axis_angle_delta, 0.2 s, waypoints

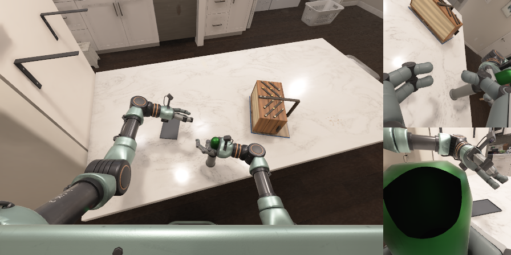R 465 -23 169, 26 97 -2, 97 -26 -2, 0, tips 0 5 138, 12 -30 58, -12 -31 59. L 589 2 175, 5 -93 -37, -77 -28 58, 40, tips 0 29 130, 12 -28 131, -12 -28 131. Base. Head 0 56. Camera 123 0 786, 56 0 -83, 0 -100 0

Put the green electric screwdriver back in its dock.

right position: 0.0 0.0 0.0; rotation: 0.26 -0.14 0.96 0.3; thumb: 0.0 0.8 -0.4; index: -0.4 4.2 -3.8; middle: 0.3 4.2 -3.9
left position: 0.1 0.0 0.0; gripper: 4.0; index: 0.0 0.0 0.0; middle: 0.0 0.0 0.0
base: 0.0 0.0 0.0
head: 0.0 0.1
